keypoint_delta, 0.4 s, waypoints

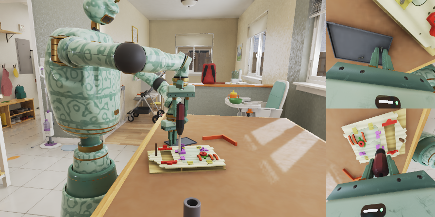R 72 203 877, 1 100 1, -99 1 -12, 34. L 49 395 1046, 0 100 0, -87 0 -49, 11. Base. Camera 410, 0 20 98, 100 0 0

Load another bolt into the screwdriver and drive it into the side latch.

R501503500489501499509500501 L500500500510501505491500495 B500500500
